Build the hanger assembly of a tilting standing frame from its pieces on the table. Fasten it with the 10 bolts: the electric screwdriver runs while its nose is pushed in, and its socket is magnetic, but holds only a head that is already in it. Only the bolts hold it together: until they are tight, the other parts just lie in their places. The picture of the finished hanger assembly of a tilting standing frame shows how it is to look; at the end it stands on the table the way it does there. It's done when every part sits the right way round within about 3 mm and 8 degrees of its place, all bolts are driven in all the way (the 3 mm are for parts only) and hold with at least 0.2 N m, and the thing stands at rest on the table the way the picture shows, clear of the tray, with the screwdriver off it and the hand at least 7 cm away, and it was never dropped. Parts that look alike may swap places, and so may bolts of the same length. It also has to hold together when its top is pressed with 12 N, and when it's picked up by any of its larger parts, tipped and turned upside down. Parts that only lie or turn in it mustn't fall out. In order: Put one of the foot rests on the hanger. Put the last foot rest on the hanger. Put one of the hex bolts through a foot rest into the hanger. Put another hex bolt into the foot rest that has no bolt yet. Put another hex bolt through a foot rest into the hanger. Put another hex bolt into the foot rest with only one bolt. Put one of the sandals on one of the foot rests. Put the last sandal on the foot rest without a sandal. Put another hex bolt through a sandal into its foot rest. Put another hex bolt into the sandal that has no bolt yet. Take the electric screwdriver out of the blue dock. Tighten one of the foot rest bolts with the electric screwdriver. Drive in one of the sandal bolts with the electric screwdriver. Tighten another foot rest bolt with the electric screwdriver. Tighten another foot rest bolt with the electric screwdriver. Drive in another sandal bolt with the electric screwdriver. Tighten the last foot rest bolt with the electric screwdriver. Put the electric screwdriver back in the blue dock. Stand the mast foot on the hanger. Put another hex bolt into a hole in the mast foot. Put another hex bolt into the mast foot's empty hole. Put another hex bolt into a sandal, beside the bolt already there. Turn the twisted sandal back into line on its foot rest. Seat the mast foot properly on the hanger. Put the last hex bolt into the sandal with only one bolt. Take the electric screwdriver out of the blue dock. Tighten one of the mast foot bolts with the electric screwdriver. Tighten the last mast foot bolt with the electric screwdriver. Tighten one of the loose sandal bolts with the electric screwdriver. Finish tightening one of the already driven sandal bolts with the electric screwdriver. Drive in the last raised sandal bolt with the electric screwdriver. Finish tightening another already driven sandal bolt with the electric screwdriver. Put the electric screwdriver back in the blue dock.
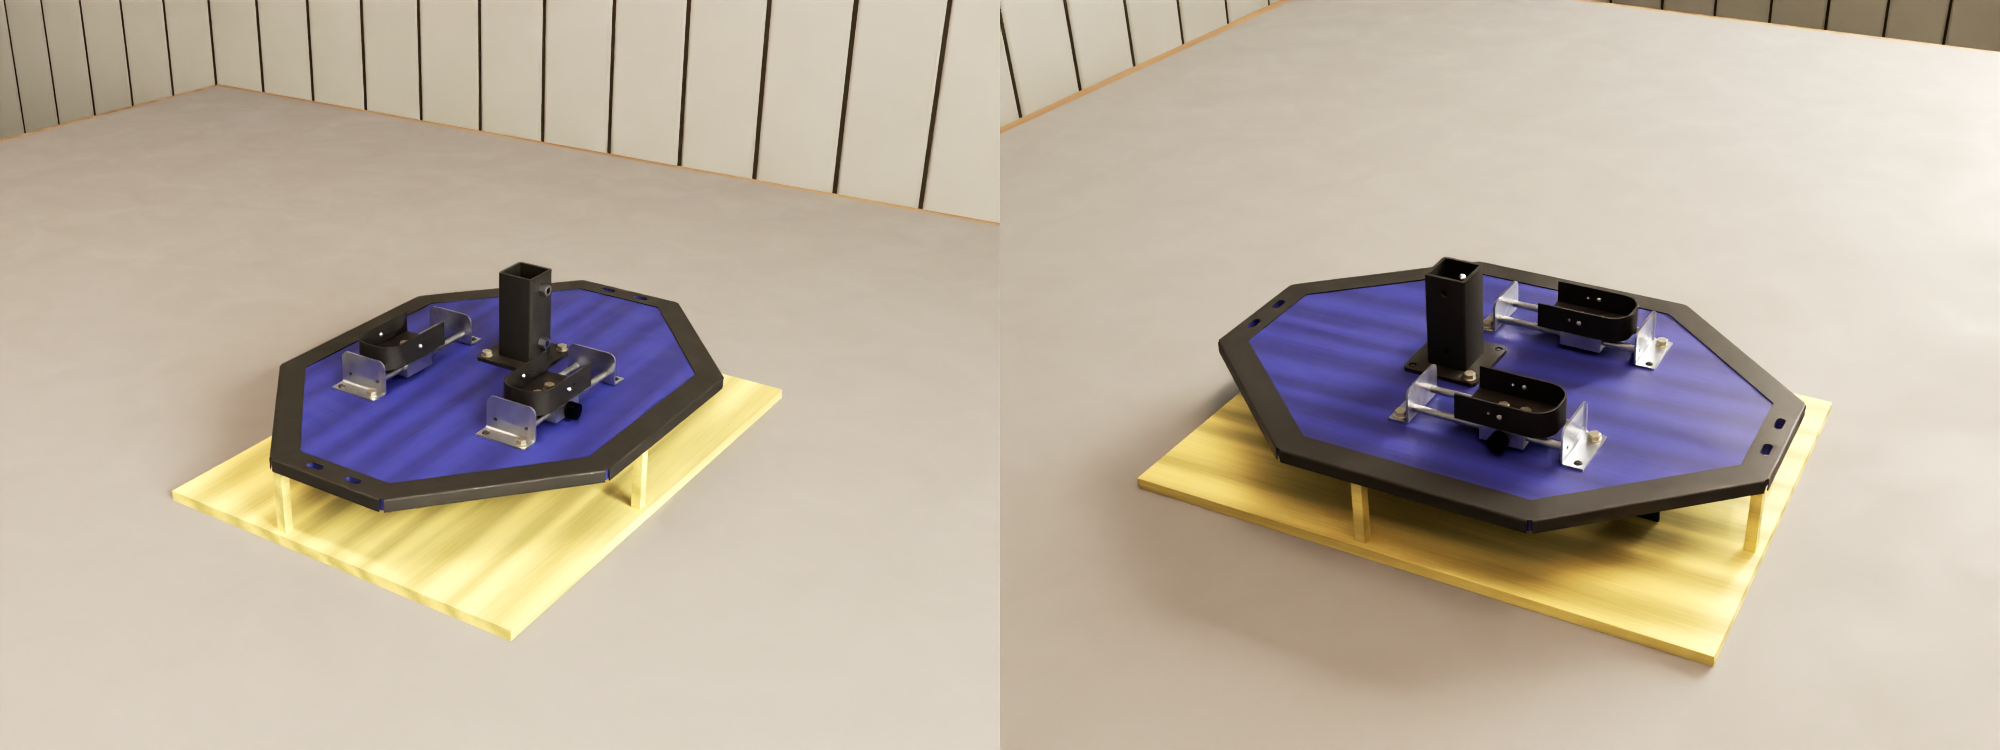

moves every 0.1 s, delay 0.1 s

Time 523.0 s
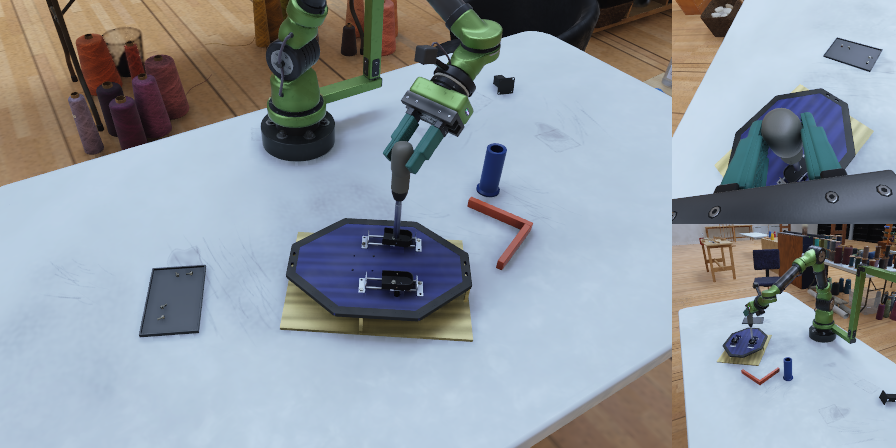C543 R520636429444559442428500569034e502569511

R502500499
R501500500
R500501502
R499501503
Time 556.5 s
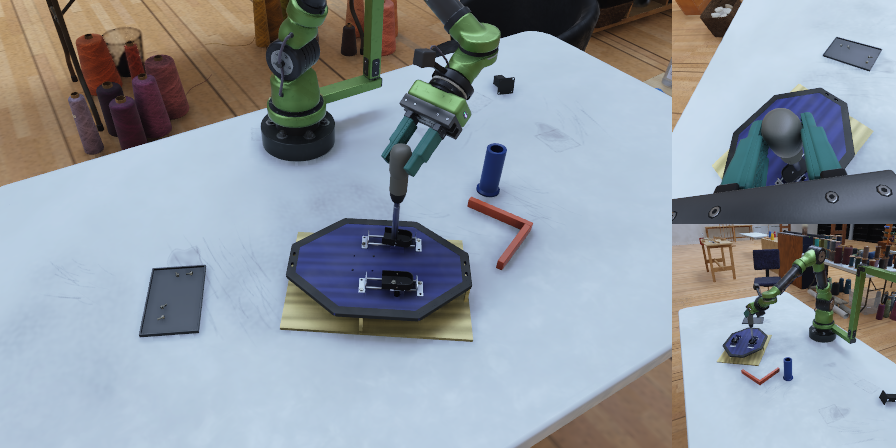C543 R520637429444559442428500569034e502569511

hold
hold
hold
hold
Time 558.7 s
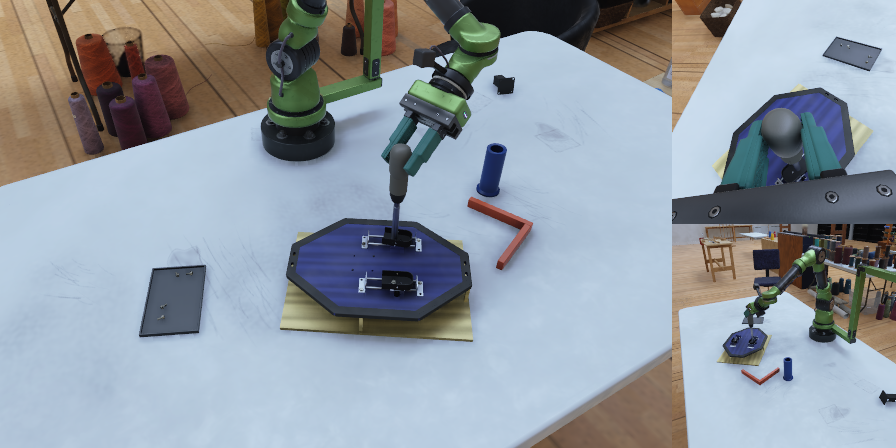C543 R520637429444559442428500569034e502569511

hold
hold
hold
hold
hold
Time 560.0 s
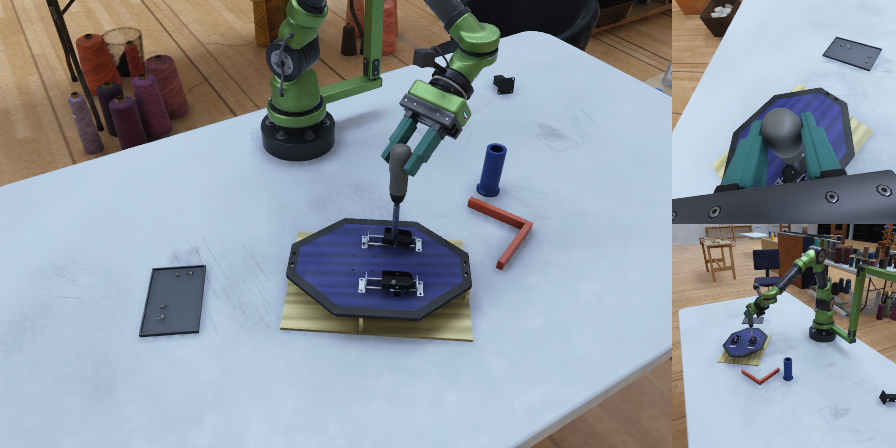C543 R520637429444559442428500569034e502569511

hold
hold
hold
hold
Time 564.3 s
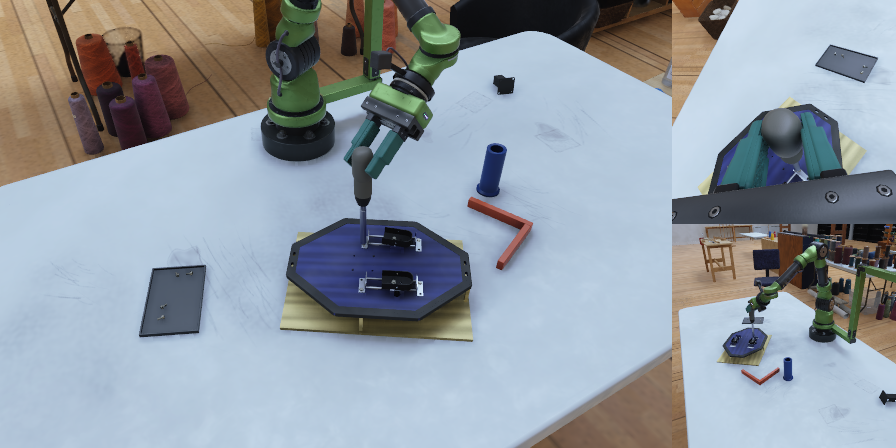C543 R505638428446559441428503569034e493565514

R501502501
R500501502
R500501501
R500500499
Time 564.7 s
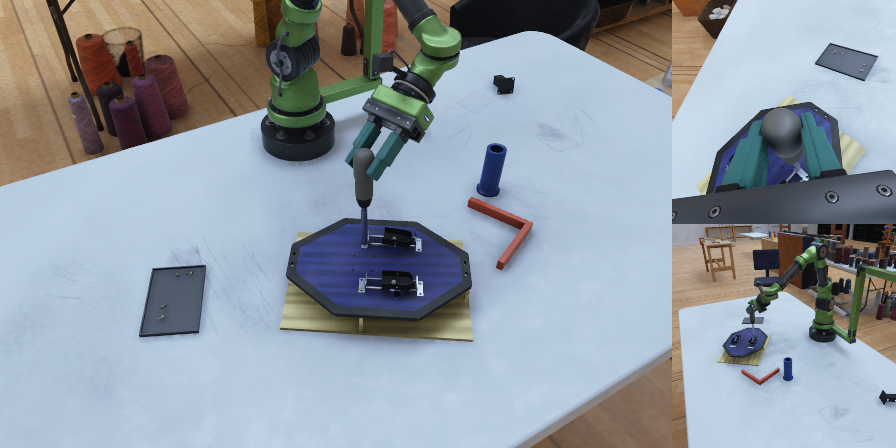C543 R505639428445559441428503569034e493566514

R500500498
R500500498
R501500498
R501500499
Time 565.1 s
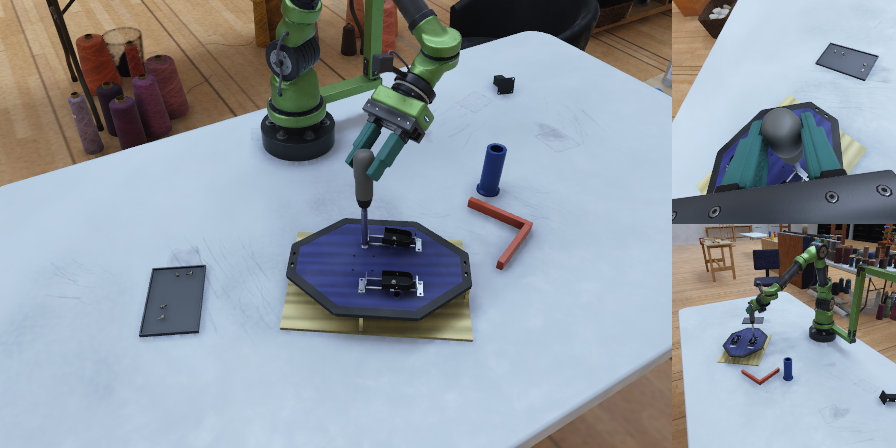C543 R506639428446560441428503569034e494566514

R502499500
R502499501499500499500
R501499502
R500499502
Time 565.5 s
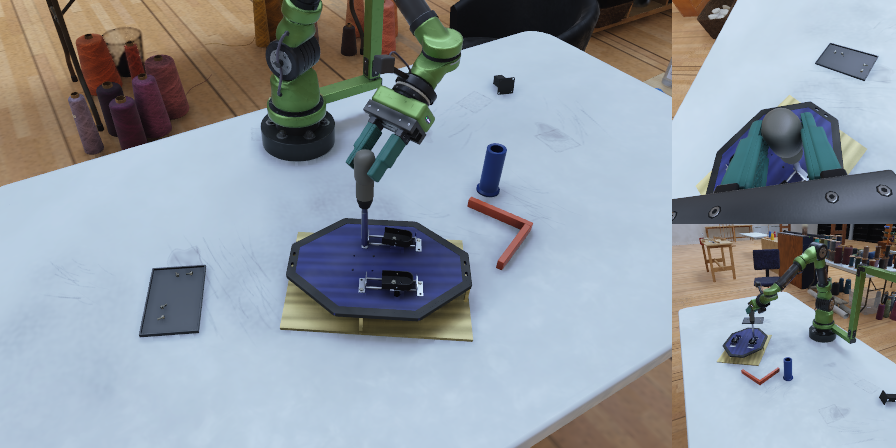C543 R506639428445559441428502569034e494566513

hold
R499500501
R500500500
R501499498
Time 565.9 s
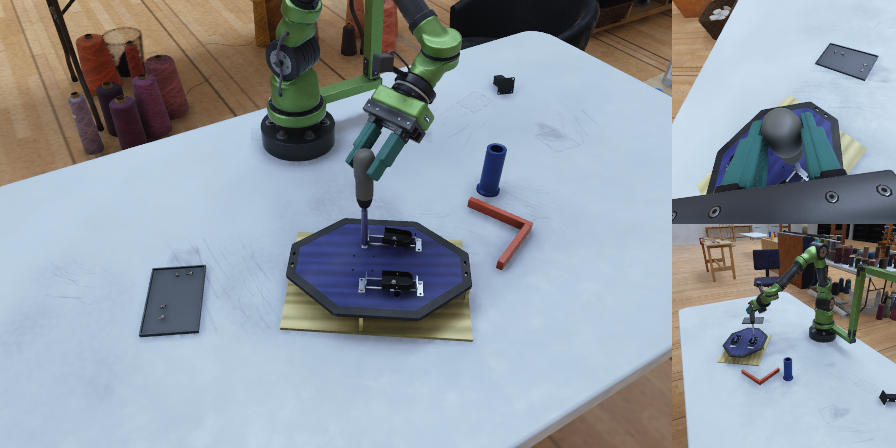C543 R506639428446559441428503569034e493566514

R501499499
hold
R500500501
R501501501
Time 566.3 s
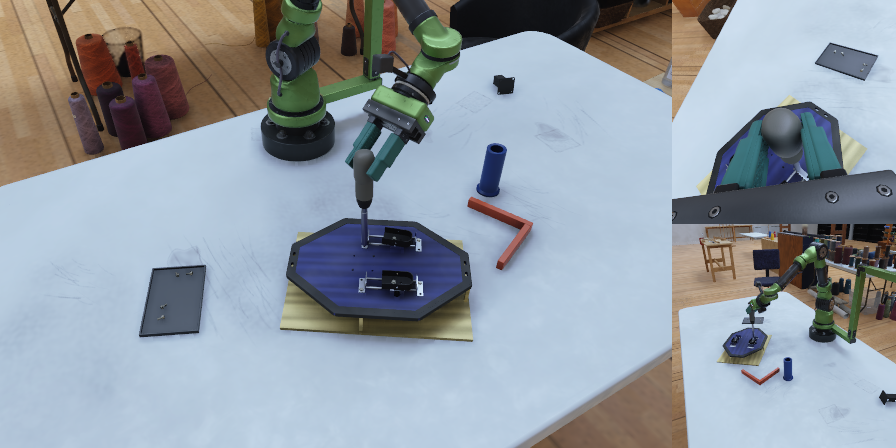C543 R506639428445559441428503569034e494566514

hold
hold
hold
R500500500
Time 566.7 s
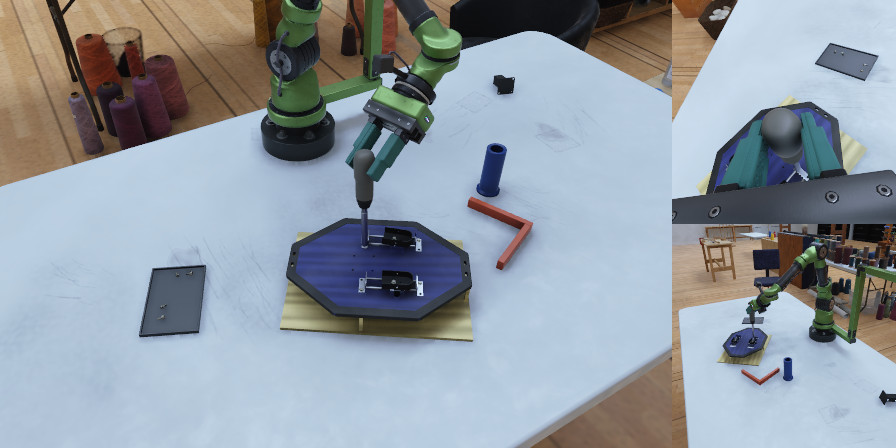C543 R506639428445559441428503569034e494566514

hold
R500501500
R501503500
R501505501
R501506501
R501507501
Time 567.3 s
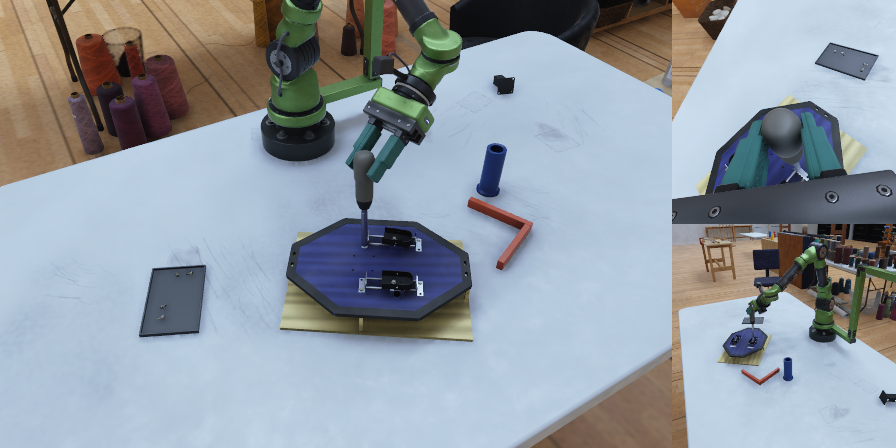C543 R506640428445559441428503569034e494566513

hold
hold
hold
R500506500
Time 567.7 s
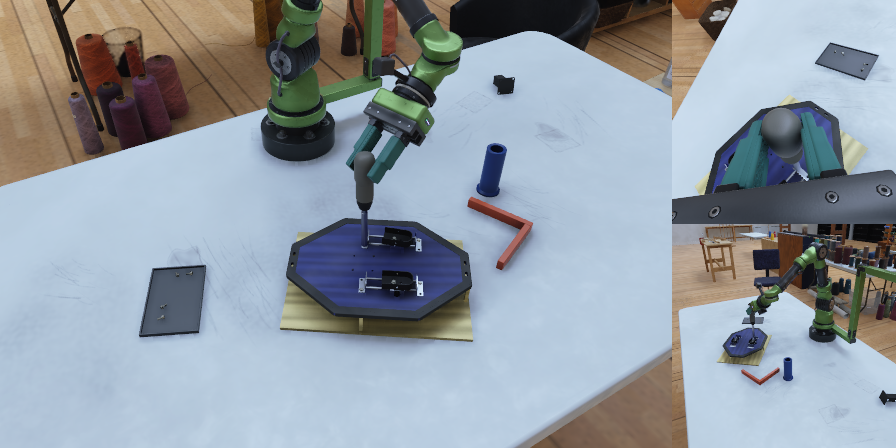C543 R506640428445558440428503569034e495566513

hold
hold
hold
hold
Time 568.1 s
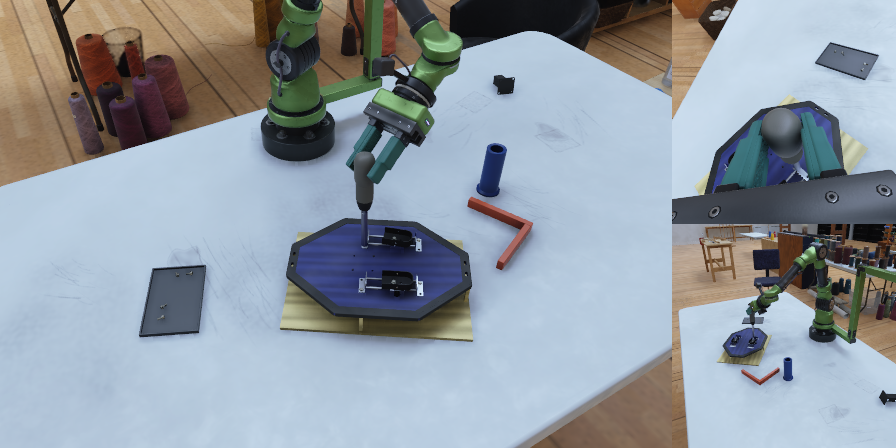C543 R506640428445559441428503569034e495566513

hold
hold
hold
hold
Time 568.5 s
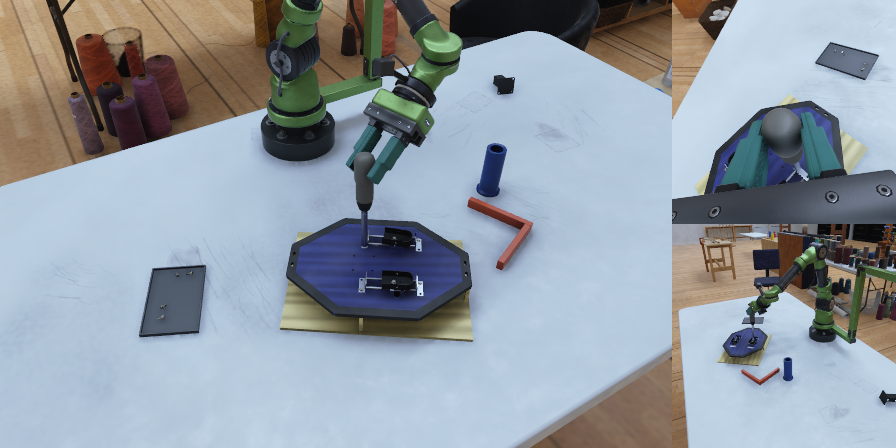C543 R506640428445559441428503569034e495566513

hold
R500506501
hold
hold
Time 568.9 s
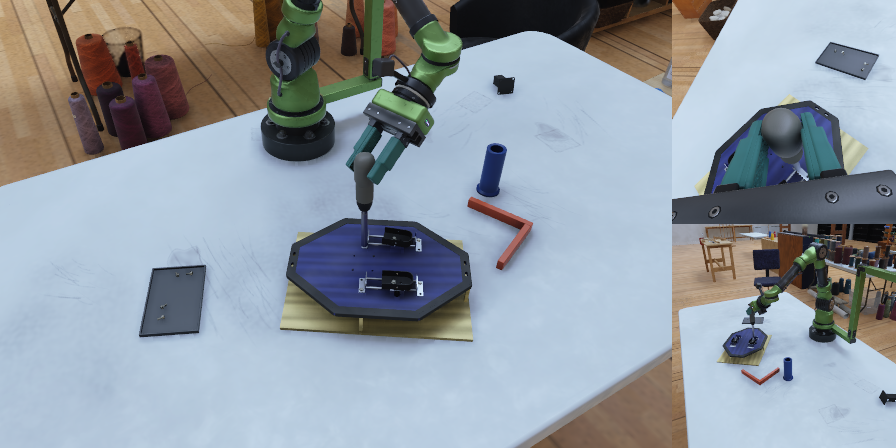C543 R506640428445559440428503569034e495566513

hold
hold
hold
hold
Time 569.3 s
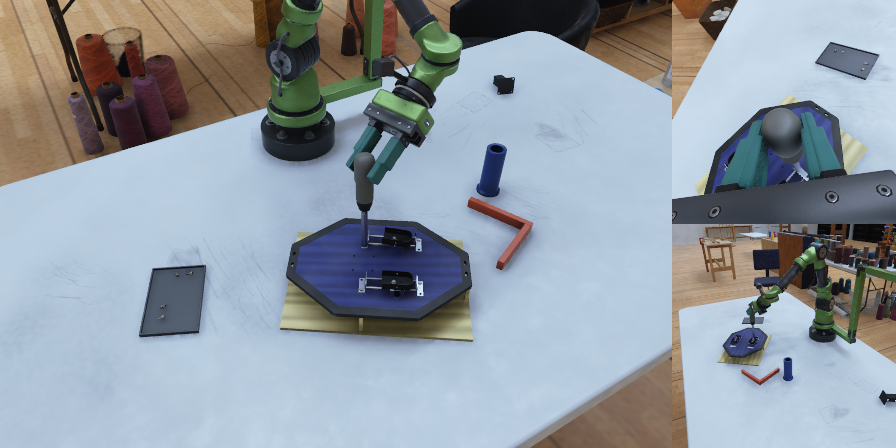C543 R506641428445559440428503569034e495566513

hold
R500506500
hold
hold
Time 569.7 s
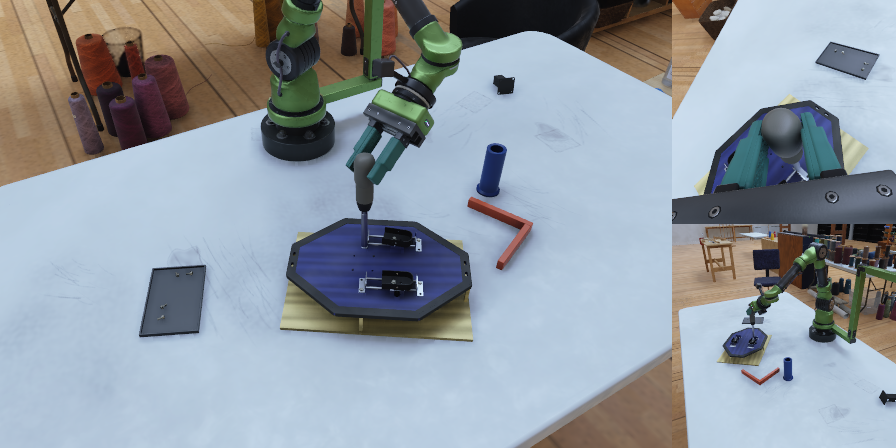C543 R506641428445559440428503569034e495566513

hold
hold
hold
hold
